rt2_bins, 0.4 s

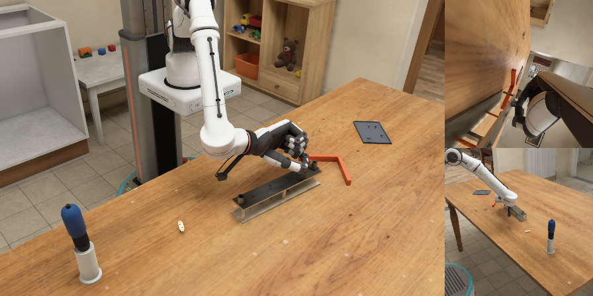R 699 -77 70, 80 46 -39, -50 87 0, 0, tips 24 58 154, 27 74 157, 9 63 92, -14 60 82, -30 58 75. Base. Camera 1178 -887 717, -60 58 -55, 69 72 1

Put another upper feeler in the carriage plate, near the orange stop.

0 130 129 127 128 128 128 255 128 128 128 128 128 128 128 128 128 128 128 128 128 128 128 128 128 128
